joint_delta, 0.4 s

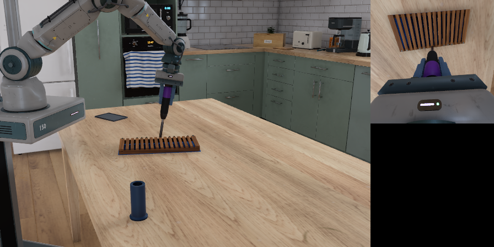R joints -11 49 40 92 -31 61 -53, 477 318 174, -14 -8 -99, -91 -39 16, 32. Torso joints 564. Base. Camera 990 -1156 513, -27 93 -27, 96 28 0

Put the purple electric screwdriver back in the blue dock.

R441650486226544750414490 B500500500
